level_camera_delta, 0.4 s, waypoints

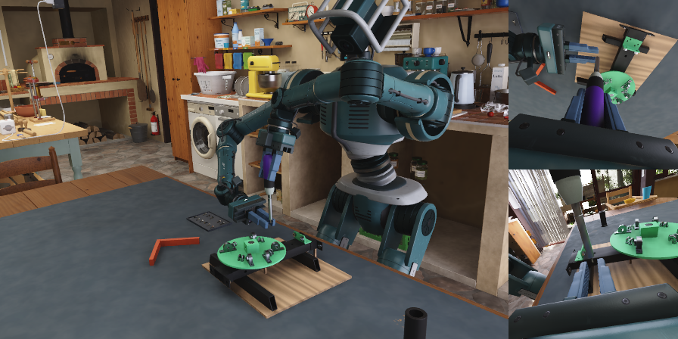R 16 489 1140, 62 19 -76, -78 0 -63, 17. L 20 342 1126, -28 94 -20, 58 0 -81, 29. Base. Camera 584, -1 28 96, 100 5 0

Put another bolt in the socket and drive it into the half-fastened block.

R457487558505488542492 L473477417500500500471 B500500500
